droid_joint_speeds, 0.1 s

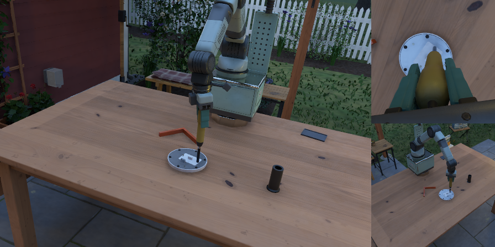R joints -6 42 -6 95 14 49 45, 504 6 196, -8 10 -99, 80 59 0, 35. Camera 1514 310 696, -84 -31 -44, -38 92 8

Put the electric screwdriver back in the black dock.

[0.00, -0.10, -0.02, 0.00, -0.02, 0.10, 0.01, 0.74]
